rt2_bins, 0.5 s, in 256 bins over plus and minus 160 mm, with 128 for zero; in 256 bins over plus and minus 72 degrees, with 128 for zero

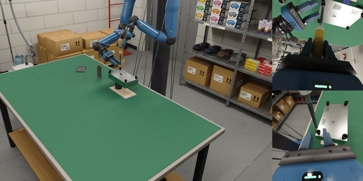R 410 5 187, -28 83 -48, 95 32 0, 36. L 406 34 345, 62 -2 -79, 3 100 -1, 39. Base. Camera 1559 1483 965, -60 -64 -48, -75 67 3

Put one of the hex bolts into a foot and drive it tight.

0 128 128 128 128 128 128 159 129 128 121 128 128 128 255 128 128 128
